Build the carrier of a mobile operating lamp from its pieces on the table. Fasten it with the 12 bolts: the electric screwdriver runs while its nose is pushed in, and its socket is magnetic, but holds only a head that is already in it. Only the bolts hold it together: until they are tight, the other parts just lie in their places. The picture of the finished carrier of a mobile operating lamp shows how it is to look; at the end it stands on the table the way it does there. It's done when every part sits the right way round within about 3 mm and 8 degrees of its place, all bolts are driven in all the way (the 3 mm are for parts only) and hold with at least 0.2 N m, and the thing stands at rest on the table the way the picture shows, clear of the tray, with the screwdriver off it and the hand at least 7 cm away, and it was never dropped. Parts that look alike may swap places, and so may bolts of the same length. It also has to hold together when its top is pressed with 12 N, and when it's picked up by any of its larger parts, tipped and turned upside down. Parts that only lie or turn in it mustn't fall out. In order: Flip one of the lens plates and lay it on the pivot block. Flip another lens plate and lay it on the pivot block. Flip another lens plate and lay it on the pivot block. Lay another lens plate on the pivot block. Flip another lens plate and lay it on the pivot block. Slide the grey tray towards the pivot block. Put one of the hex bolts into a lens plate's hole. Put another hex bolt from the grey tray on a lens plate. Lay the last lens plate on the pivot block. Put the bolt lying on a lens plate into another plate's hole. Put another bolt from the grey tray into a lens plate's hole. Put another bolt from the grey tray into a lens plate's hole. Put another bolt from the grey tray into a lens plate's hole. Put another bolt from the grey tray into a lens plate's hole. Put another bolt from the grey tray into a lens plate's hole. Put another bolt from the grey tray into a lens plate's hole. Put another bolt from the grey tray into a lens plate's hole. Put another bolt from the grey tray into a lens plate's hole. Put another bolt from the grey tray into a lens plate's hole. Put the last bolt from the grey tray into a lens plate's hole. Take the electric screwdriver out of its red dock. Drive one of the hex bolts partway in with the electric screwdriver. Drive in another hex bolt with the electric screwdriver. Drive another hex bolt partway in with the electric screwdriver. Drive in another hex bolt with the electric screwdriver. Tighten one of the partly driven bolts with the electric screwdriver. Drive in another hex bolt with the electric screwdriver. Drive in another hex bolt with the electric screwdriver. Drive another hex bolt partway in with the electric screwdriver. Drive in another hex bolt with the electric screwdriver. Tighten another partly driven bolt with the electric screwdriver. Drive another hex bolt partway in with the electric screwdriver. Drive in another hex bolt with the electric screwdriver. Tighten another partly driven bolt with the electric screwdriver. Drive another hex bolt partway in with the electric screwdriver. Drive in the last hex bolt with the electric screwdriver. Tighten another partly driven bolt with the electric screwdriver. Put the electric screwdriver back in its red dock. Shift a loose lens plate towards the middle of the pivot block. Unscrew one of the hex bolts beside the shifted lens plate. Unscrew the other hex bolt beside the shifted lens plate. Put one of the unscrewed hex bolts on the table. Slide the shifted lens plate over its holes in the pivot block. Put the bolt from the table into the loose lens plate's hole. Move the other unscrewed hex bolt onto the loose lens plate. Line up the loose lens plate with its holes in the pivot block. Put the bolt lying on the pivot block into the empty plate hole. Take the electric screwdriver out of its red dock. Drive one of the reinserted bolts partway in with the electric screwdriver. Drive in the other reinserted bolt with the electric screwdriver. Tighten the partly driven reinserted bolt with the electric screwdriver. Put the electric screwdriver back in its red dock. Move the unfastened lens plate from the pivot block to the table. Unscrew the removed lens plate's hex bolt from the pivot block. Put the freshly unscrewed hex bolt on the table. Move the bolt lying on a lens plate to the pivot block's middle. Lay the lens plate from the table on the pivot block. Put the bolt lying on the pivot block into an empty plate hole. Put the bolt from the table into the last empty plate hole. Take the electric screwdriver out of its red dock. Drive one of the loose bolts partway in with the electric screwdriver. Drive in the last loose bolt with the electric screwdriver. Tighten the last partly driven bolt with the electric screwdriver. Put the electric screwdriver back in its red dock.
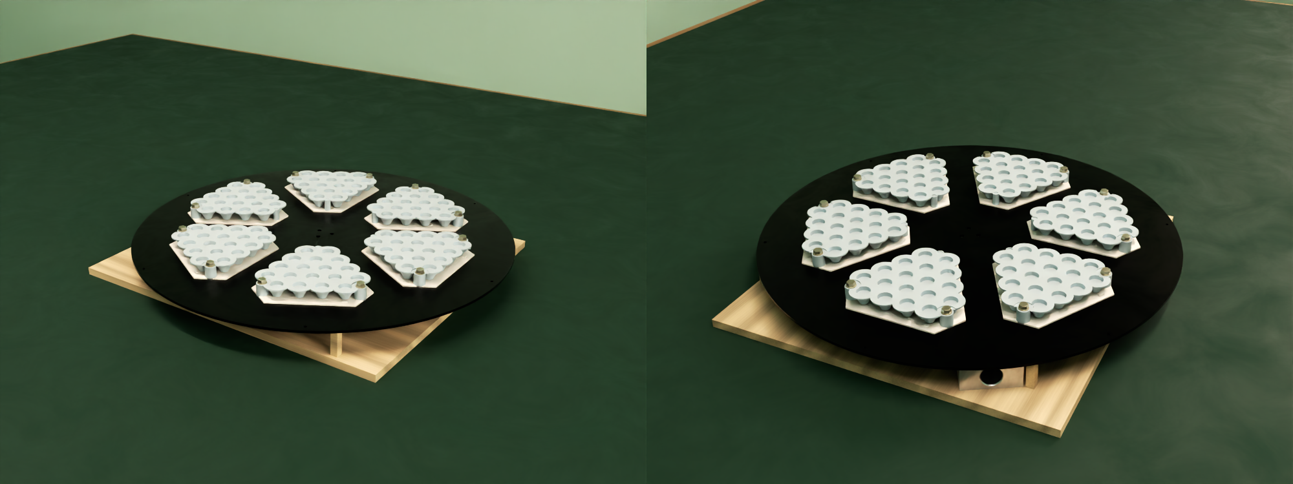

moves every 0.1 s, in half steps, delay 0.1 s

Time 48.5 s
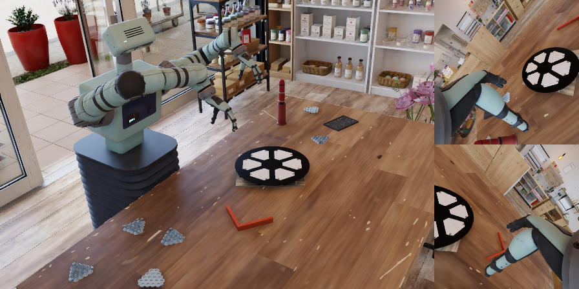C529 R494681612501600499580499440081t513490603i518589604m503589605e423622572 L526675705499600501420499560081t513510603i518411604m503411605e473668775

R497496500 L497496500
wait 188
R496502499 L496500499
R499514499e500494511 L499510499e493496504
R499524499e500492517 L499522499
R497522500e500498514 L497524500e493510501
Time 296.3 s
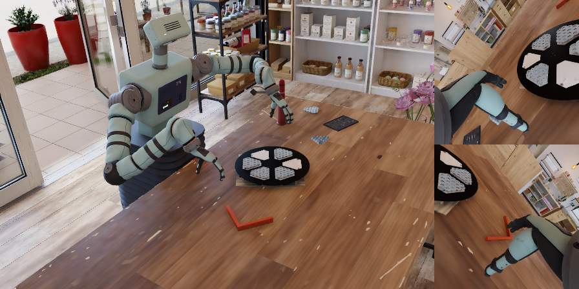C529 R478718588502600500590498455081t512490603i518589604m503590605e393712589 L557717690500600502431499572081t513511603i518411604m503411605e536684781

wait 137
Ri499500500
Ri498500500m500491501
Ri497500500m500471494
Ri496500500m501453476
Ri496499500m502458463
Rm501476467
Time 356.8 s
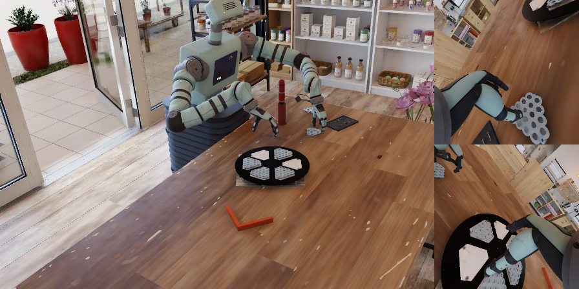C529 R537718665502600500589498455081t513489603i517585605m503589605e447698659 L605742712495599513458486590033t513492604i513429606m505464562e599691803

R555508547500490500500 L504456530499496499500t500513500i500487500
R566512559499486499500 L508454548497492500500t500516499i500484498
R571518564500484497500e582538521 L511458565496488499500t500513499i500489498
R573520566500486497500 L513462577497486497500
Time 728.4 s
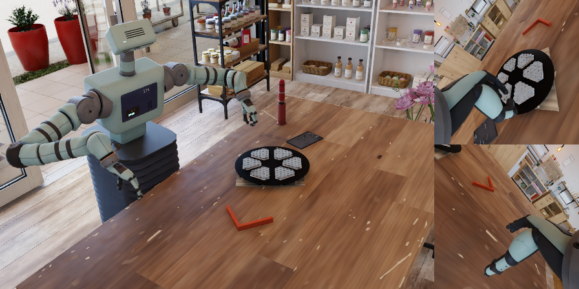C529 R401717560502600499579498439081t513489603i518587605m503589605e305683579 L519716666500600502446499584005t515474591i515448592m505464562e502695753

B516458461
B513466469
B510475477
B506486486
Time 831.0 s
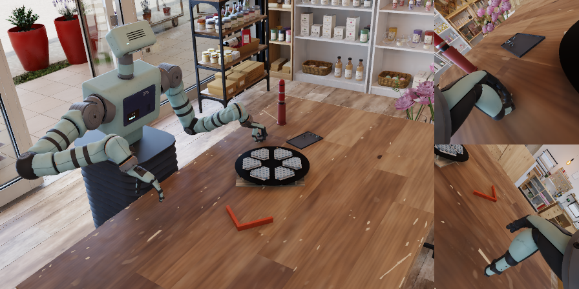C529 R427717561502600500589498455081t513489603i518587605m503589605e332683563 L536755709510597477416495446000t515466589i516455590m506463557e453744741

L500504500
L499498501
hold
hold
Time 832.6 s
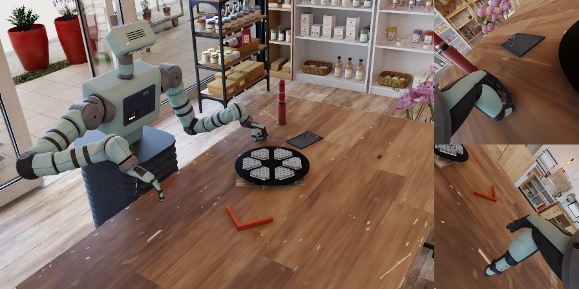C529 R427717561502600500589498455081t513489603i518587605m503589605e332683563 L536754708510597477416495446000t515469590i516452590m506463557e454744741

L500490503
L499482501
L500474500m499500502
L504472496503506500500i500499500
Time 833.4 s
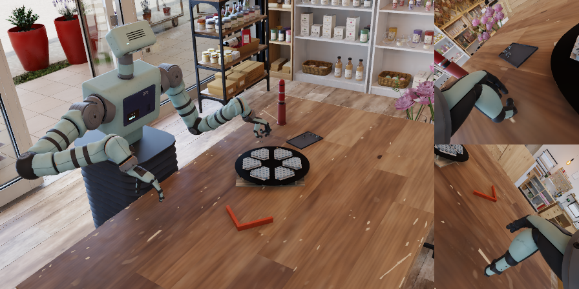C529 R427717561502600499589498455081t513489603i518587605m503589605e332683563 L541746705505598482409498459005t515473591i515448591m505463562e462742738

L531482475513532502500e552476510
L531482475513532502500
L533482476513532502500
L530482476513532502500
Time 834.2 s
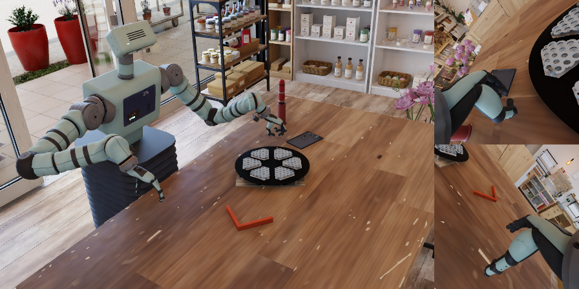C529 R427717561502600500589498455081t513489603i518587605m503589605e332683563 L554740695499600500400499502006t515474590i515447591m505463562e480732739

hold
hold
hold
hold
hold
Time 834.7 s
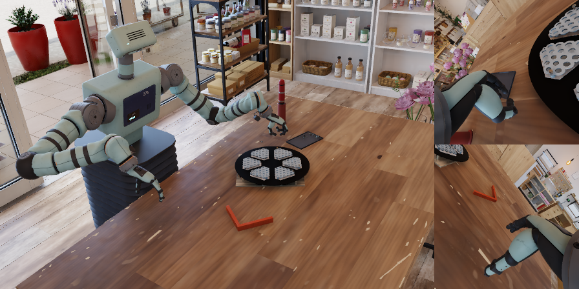C529 R427717561502600500589498455081t513489603i518587605m503589605e332683563 L555740694498600501400498504006t515474590i515447591m505463562e481731738

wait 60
Le508488517
Le522468545
L499498501499500499500e532452561
Le538442561
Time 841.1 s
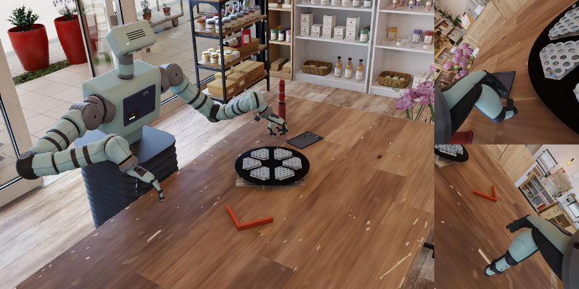C529 R427717561502600500589498455081t513489603i518587605m503589605e332683563 L555740694499600501400499504006t515474591i515447591m505463562e485725747

Le538434556
Le538428547
Le534428537
Le521454521
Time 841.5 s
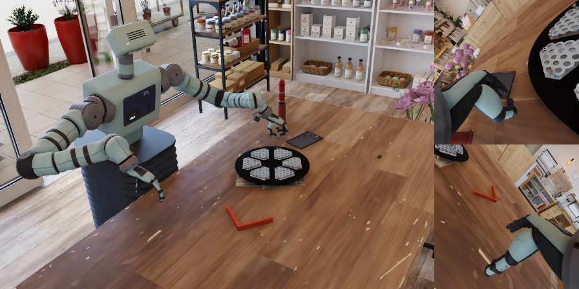C529 R427717561502600499589498455081t513489603i518587605m503589605e332683563 L555740694499600501400499504006t515474591i515447591m505463562e493710758

hold
hold
hold
hold
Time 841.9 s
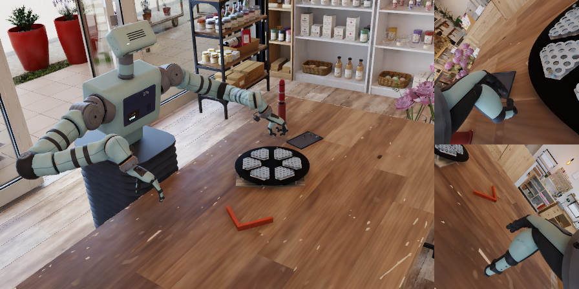C529 R427717561502600499589498455081t513489603i518587605m503589605e332683563 L555740694499600501400499504006t515474591i515447591m505463562e494708759

hold
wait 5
L497496503500504500500i500499500
L496492504500508500500
L494488506499516501500
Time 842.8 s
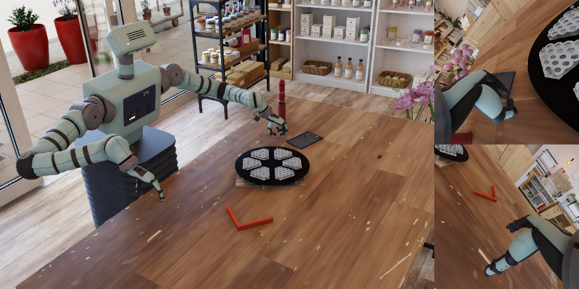C529 R427717561502600499589498455081t513489603i518587605m503589605e332683563 L555739694499600501400499507006t515474591i515447591m505463562e493707760

L493486507497528503500t500501500
L491484508496534501500
L491484508496536501500
L490484510494536503500
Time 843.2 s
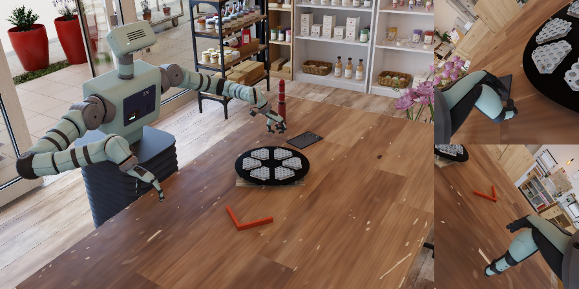C529 R427717561502600499589498455081t513489603i518587605m503589605e332683563 L553737695497600499405498531007t515475590i515447591m505463562e492704766

L490484510496536504500
L490484510497536503500
L490484510496536501500
L489486508494536503500
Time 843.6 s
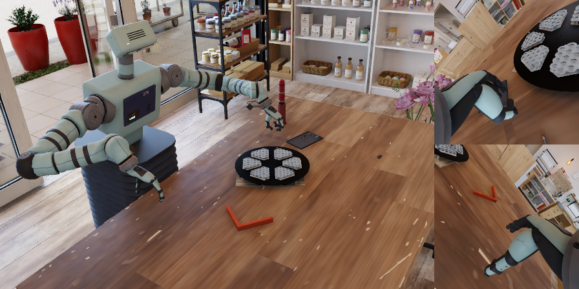C529 R427717561502600500589498455081t513489603i518587605m503589605e332683563 L551734696495600497417497556007t515475590i515447591m505463562e490700772

L489490508496536504500
L489494508497538506500
L490500507499538504500
L490502507499536504500
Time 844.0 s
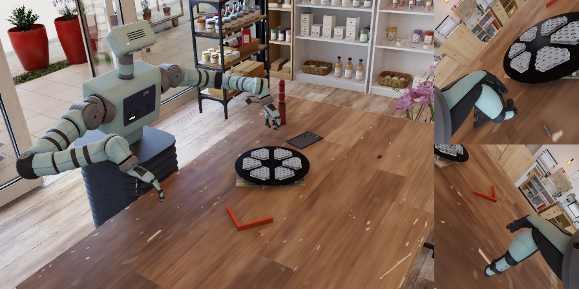C529 R427717561502600499589498455081t513489603i518587605m503589605e332683563 L549733697491599497437497578007t515475590i515447591m505463562e489699773

L490502507499536504500e504512487
L491504508499536504500
L491504508499536504500
L490502510499536504500
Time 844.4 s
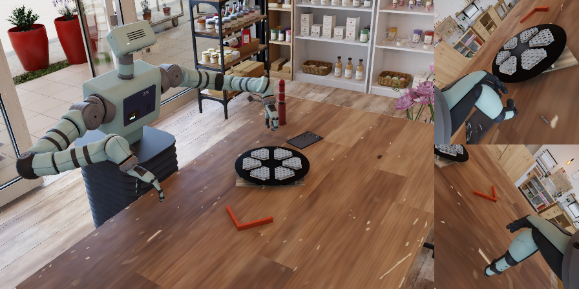C529 R427717561502600499589498455081t513489603i518587605m503589605e332683563 L547735699487599499461496592007t515475590i515447591m505463562e490701771

L489504508497536506500
L490506507500538506500
L490510507501538504500
L490514507501536504500
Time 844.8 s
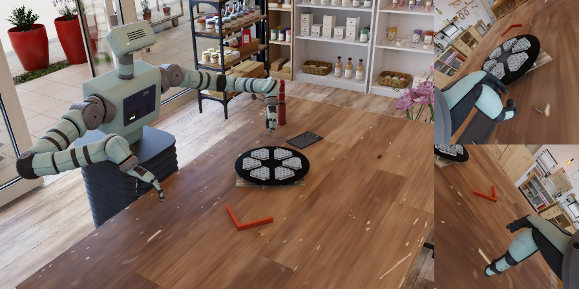C529 R427717561502600499589498455081t513489603i518587605m503589605e332683563 L545737700483599502489496599007t515475590i515447591m505463562e493701767

L489516508501536504500
L489518508501536504500
L490520507501536504500
L490520507503536506500
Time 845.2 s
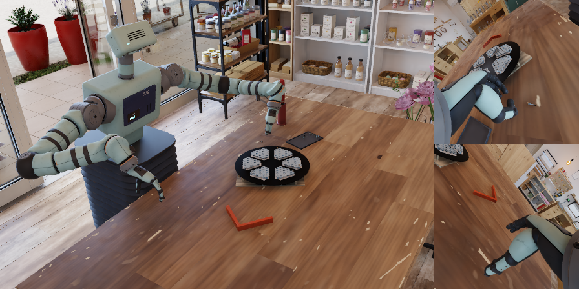C529 R427717561502600499589498455081t513489603i518587605m503589605e332683563 L542742701481598508518495598007t515475590i515447591m505463562e496702761

L490520507503536506500
L490520507503536503500
L489518506503534503500
L490514504503530503500
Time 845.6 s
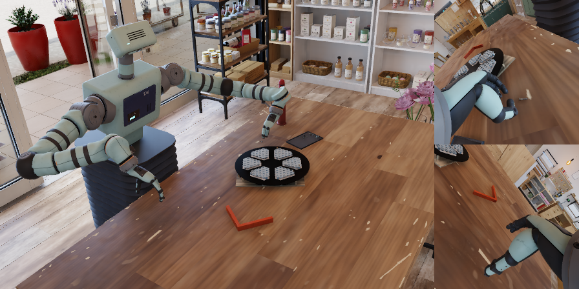C529 R427717561502600499589498455081t513489603i518587605m503589605e332683563 L540747703481597515544495590007t515475590i515447591m505463562e499702755

L493510504501520501500
L494504503501512501500
hold
L499498501
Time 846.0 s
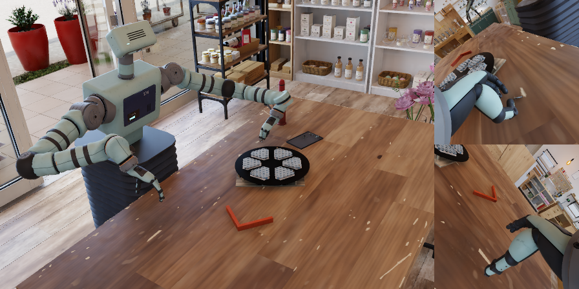C529 R427717561502600499589498455081t513489603i518587605m503589605e332683563 L539749703481597518554495584007t515475590i515447591m505463562e500703752

L499498501
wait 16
L497498500
L496500501
L493502504
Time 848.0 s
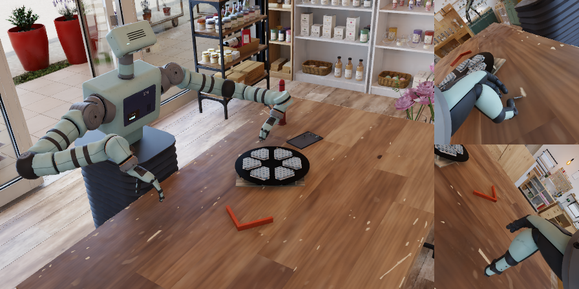C529 R427717561502600499589498455081t513489603i518587605m503589605e332683563 L539749703481597518554495584007t515475590i515447591m505463562e500703752

L491504506
L493504504
L493506504
L493506504
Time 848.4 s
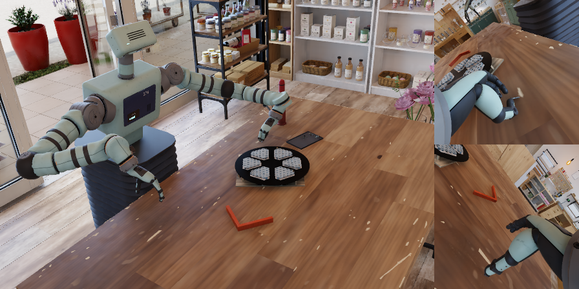C529 R427717561502600499589498455081t513489603i518587605m503589605e332683563 L537751704481597518554495584007t515475590i515447591m505463562e499704754

L493506504499502499500
L494506503
L496504501
L496506501
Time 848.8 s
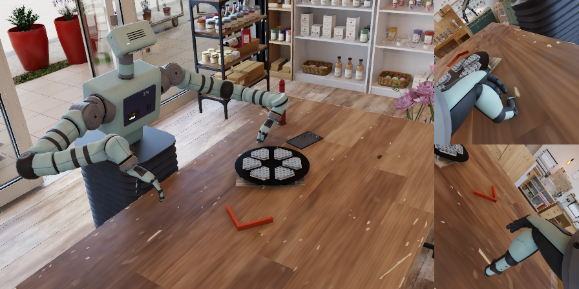C529 R427717561502600499589498455081t513489603i518587605m503589605e332683563 L536753704482597518554495584007t515475590i515447591m505463562e498705754

L499508501
L500506500
L499506501
L499506501
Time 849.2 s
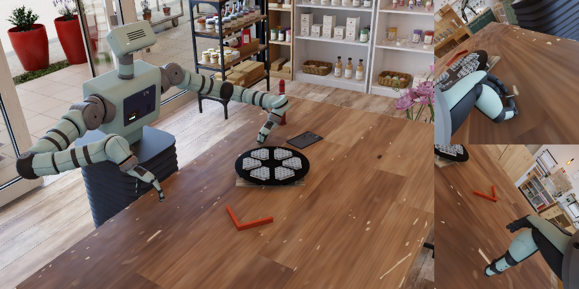C529 R427717561502600499589498455081t513489603i518587605m503589605e332683563 L536755704482597517554495584007t515475590i515447591m505463562e498706753

L499496501
Li499500501
hold
hold
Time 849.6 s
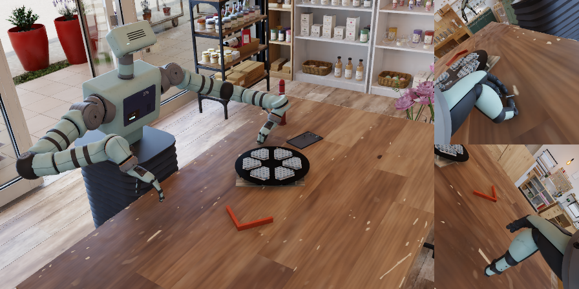C529 R427717561502600499589498455081t513489603i518587605m503589605e332683563 L537755704482597518554495584007t515475591i515447592m505463562e498706753

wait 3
L500500503
L500502503t500499500
Lt500498499i501502499m500500499
Lt500495498i501505498m500500497
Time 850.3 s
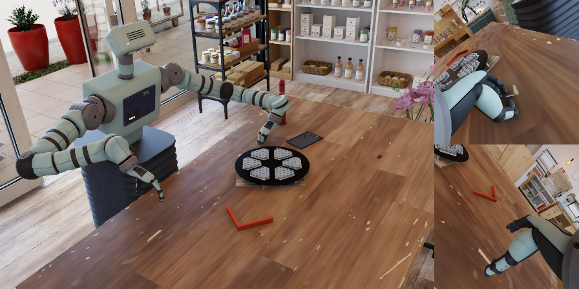C529 R427717561502600500589498455081t513489603i518587605m503589605e332683563 L537755704482597518554495584007t515474590i515447591m505463562e498706753

Lt500494498i501506498
Lm500500497
Lt500497499m500500497
Lt500498499i500502500
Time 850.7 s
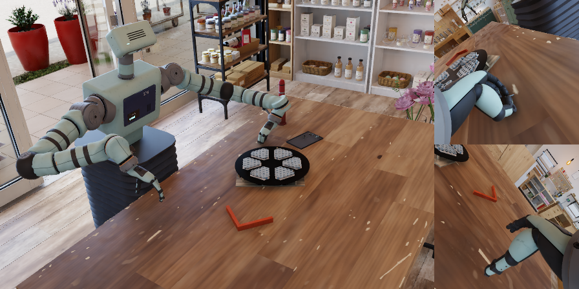C529 R427717561502600499589498455081t513489603i518587605m503589605e332683563 L537755705482597518554495584000t515469589i516452589m505463558e498706753

Lt500498499i500502500m500500497
Lt500497500i500503500
Lm500500497
Li500502500
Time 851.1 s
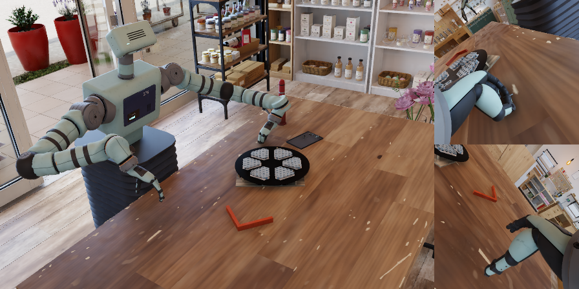C529 R427717561502600499589498455081t513489603i518587605m503589605e332683563 L537755705482597518554495584000t515467588i516455589m505463555e498706753

Lt500498500m500499498
Lt500497499i500503499
Lt500496499
hold
Li501504499m500500499
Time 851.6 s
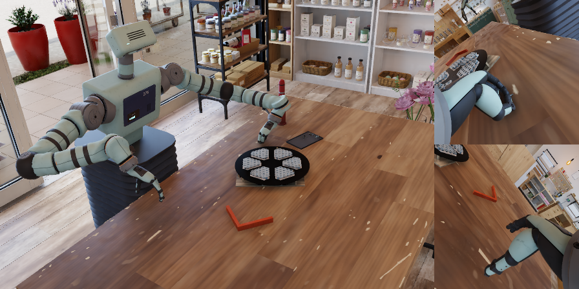C529 R427717561502600499589498455081t513489603i518587605m503589605e332683563 L537755705482597518554495584000t515466589i516455590m505462553e498706753

hold
hold
Lt501495498
Li500504498
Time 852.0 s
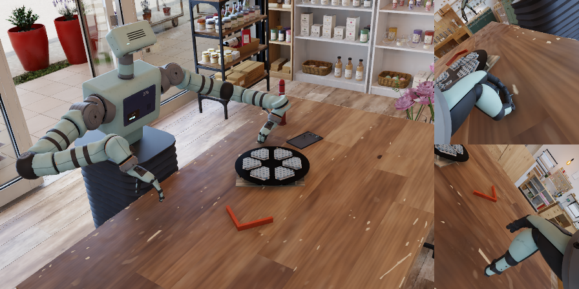C529 R427717561502600499589498455081t513489603i518587605m503589605e332683563 L537755705482597518554495584000t515466589i516455590m505462553e498706753

hold
hold
Lt501496498
L497496503t500497499i500503499
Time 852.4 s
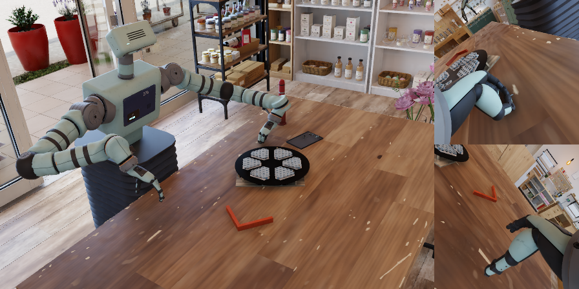C529 R427717561502600499589498455081t513489603i518587605m503589605e332683563 L537755705482597518554495584000t515466589i516455590m505462553e498706753

L497492503i500502499
L499486501499498499500t500498499m500500501
L497482500499496496500i500502499
L497484500497492491500m500500502
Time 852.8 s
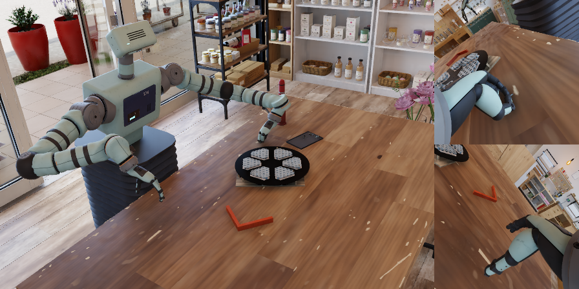C529 R427717561502600499589498455081t513489603i518587605m503589605e332683563 L537753705483597517553495584000t515466590i516455591m505462553e497705755

L500488500494490489500t500499499i500501499m500500502
L500490500494490486500m500500502
L500490500494488486500
L499490501496488487500m500500502
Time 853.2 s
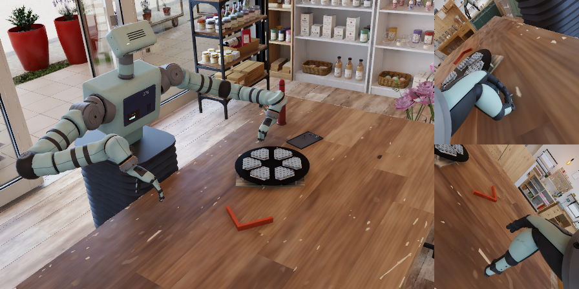C529 R427717561502600499589498455081t513489603i518587605m503589605e332683563 L537751704491599513546493588000t515466589i516455591m505463555e494706761

L500490503496490487500
L500490503494490486500
L499490501494488486500
L499490501494488486500
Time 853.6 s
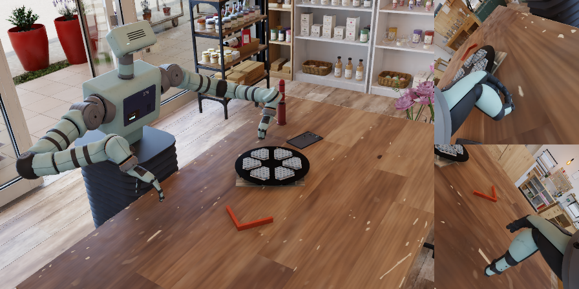C529 R427717561502600500589498455081t513489603i518587605m503589605e332683563 L538749705501600509538491592000t515466589i516455591m505463556e490707766

L499490501496490487500
L497492500496490487500i500501500
L499492499494488486500
L500490500494488486500
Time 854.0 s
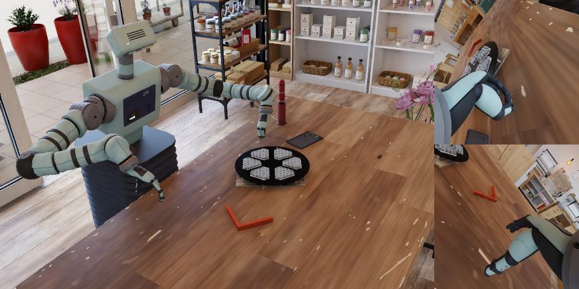C529 R427717561502600499589498455081t513489603i518587605m503589605e332683563 L538748704511599506528491595000t515466589i516455591m505463556e485709770

L499490501496490487500
L499490501497490486500
L499490499499490484500t500499500
L499490499499490484500i500502499
